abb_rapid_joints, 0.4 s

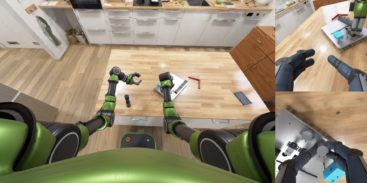R joints -4 14 89 -36 -100 -91, 572 -243 91, 9 8 -99, 1 100 8, 14, tips 0 -16 145, 12 17 147, -12 15 147. L joints -3 18 86 56 -106 8, 627 7 203, 50 -73 -47, -86 -36 -36, 28, tips 0 23 146, 12 -22 147, -12 -22 146. Torso joints 647. Base. Camera 101 3 876, 50 2 -87, 4 -100 0
T_ROB_R: MoveAbsJ [-3.7,14.3,89.4,-36.3,-99.8,-91.4], vmax, fine, tool0;
T_ROB_R: g_MoveTo 14.2;
T_ROB_R: Set_thumb [0.0,-15.5,145.3];
T_ROB_R: Set_index [11.5,16.5,146.9];
T_ROB_R: Set_middle [-11.5,15.1,146.5];
T_ROB_L: MoveAbsJ [-3.0,18.2,86.3,56.0,-105.8,8.4], vmax, fine, tool0;
T_ROB_L: g_MoveTo 27.7;
T_ROB_L: Set_thumb [0.0,23.0,145.6];
T_ROB_L: Set_index [11.5,-21.9,146.9];
T_ROB_L: Set_middle [-11.5,-21.7,146.5];
Set_torso [647.5];
Set_base [0.0,0.0,0.0];

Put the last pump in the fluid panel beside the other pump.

T_ROB_R: MoveAbsJ [-5.3,18.1,83.2,-39.4,-102.4,-92.2], vmax, fine, tool0;
T_ROB_R: g_MoveTo 0.0;
T_ROB_R: Set_thumb [0.0,-7.4,142.2];
T_ROB_R: Set_index [11.5,5.9,143.2];
T_ROB_R: Set_middle [-11.5,11.1,145.5];
T_ROB_L: g_MoveTo 27.5;
T_ROB_L: Set_thumb [0.0,22.9,145.6];
T_ROB_L: Set_index [11.5,-21.7,146.9];
T_ROB_L: Set_middle [-11.5,-21.6,146.4];
Set_base [0.0,-0.1,0.0];
